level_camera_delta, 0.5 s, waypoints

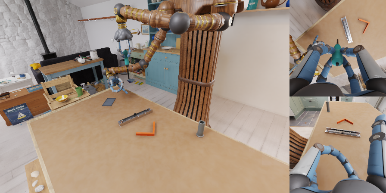R -270 583 1194, 58 45 -68, -76 60 -25, 0, tips 0 -7 162, 137 0 165, 0 7 162, -140 0 163. L -157 234 1067, 0 100 1, 83 1 -56, 29, tips 0 23 178, 25 0 178, 0 -26 177, -24 0 178. Base. Camera 737, -4 49 87, 100 7 0

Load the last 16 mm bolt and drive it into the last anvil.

R539477463427488511500t500500500i505500495m500500500r500500500 L500499500500500500485t500471481i457500468m500540472r543504468
